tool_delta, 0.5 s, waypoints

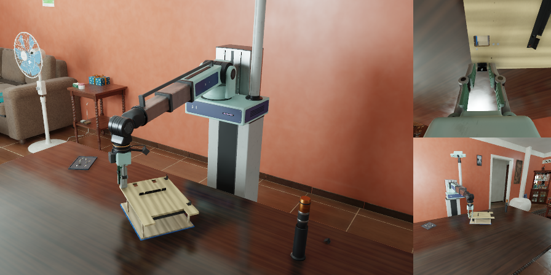R -306 688 1351, -3 100 0, 46 1 -89, 26. Base. Camera 792, 1 35 94, 100 -3 0

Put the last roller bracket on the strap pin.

R499500475 B500500500
